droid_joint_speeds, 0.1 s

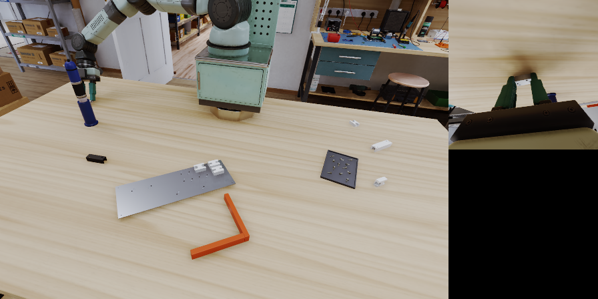R joints 105 84 34 55 -5 56 -109, 113 -620 781, 51 15 -85, -28 96 0, 31. Camera 897 161 1247, -77 -16 -61, -23 97 3

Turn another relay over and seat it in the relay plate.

[0.04, -0.29, 0.03, 0.23, 0.04, 0.03, 0.10, 0.81]
